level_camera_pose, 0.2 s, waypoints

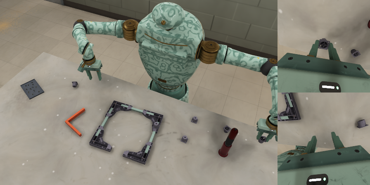R -259 1009 1021, 11 99 -5, -97 12 21, 50. L 621 1063 644, 0 100 0, -95 0 30, 32. Base. Camera 1134, 0 74 67, 100 0 0
R435752505511599495403512521050 L655766411500600500405500530032 B500500500

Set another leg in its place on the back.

R436752502522597490408524531050 L647760413498600501404498529022
